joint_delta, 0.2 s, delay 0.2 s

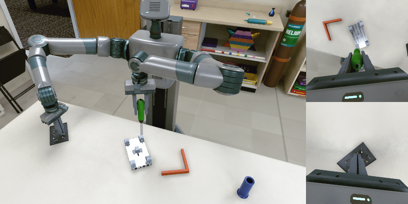R joints 107 58 -123 109 -87 69 -36, 556 -371 25, 0 1 -100, 99 -11 0, 3. L joints 111 28 -89 120 -69 90 -62, 459 74 237, 0 0 -100, 43 -90 0, 36. Torso joints 589. Base. Camera 1135 379 889, -73 -27 -63, -35 94 1

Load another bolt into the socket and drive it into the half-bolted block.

R490545552534589433459498 L498500499501498499500490 T503 B500500500
